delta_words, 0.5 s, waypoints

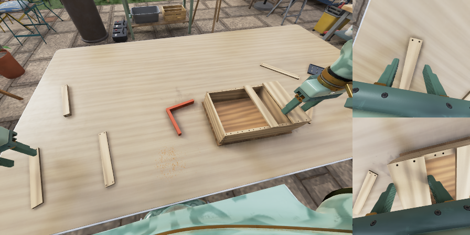R 423 364 273, 0 100 0, -98 0 -17, 66. L -487 403 113, 0 100 0, 84 0 55, 51. Base. Head -12 57. Camera 455, 0 84 55, 100 0 0

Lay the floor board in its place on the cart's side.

R down 4 near 1 close 10 L right 0
